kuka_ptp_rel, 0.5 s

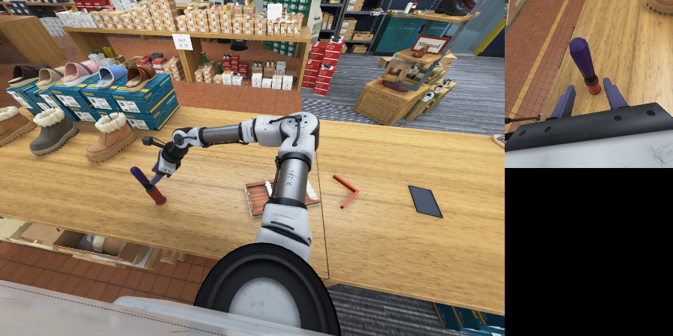R joints 14 97 -103 104 -56 35 137, 577 445 182, -28 67 -69, 92 39 1, 52. Torso joints 668. Base. Head 9 50. Camera 246 12 695, 64 10 -77, 16 -99 0

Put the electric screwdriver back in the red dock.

PTP_REL {A1 2.55, A2 0.85, A3 1.83, A4 0.82, A5 1.58, A6 2.18, A7 -1.15}
